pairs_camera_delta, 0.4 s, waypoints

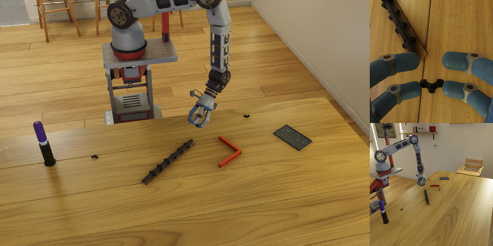R 43 10 1652, -46 89 1, -30 -16 94, 22, tips 18 -19 131, 18 19 130, -18 20 131, -18 -19 131. Base. Camera 1125, 1 -76 -64

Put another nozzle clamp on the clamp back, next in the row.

position x=-21 y=+14 z=-16 rotation rx=-1.9 ry=+28.7 rz=+5.4 thumb thumb_x=+0 thumb_y=+1 thumb_z=+0 index index_x=+0 index_y=+0 index_z=+1 middle middle_x=+0 middle_y=-3 middle_z=-1 ring ring_x=+0 ring_y=+4 ring_z=-1
